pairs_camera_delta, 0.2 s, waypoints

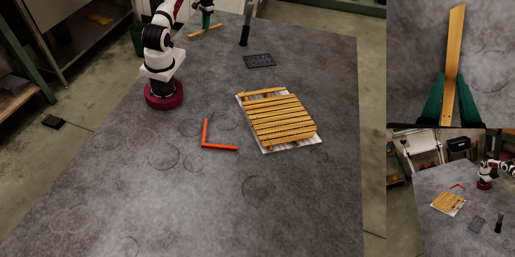R 70 -570 1334, 0 60 80, -56 -66 50, 21. Camera 745, 0 -61 -79

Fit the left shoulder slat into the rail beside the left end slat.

position x=+18 y=+19 z=-27 rotation rx=-0.5 ry=+7.0 rz=+9.1 grip=-4
